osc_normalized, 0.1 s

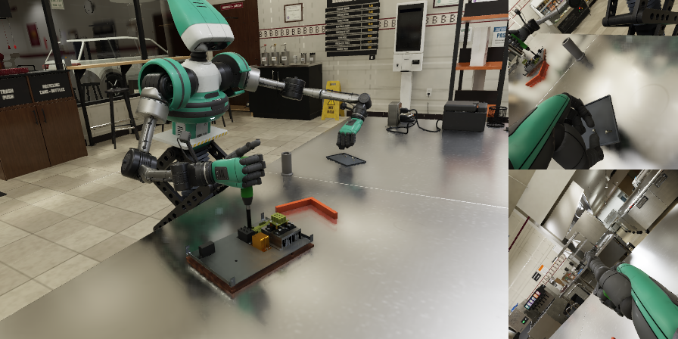R 578 -396 212, 50 87 6, 86 -50 12, 0, tips 66 95 80, 22 45 77, 5 42 75, -11 40 74, -29 45 75. L 555 326 30, 0 0 -100, 33 94 0, 3, tips 17 -34 107, 18 -61 108, 7 -43 75, -10 -41 66, -21 -39 60. Base. Camera 1034 -1159 484, -51 80 -32, 85 52 -6

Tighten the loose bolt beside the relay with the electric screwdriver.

[0.001, 0.001, -0.014, 0.000, 0.000, 0.000, 1.00, 0.000, 0.000, 0.000, 0.000, 0.000, 0.000, 0.000, 0.000, 0.000, 0.000, 0.000, 0.000, 0.000, 0.000, 0.000, 0.000, 0.000, 0.000, 0.000, 0.000, 0.000, 0.94, 0.000, 0.000, 0.000, 0.000, 0.000, 0.000, 0.000, 0.000, 0.000, 0.000, 0.000, 0.000, 0.000, 0.000, 0.000, 0.000, 0.000, 0.000]
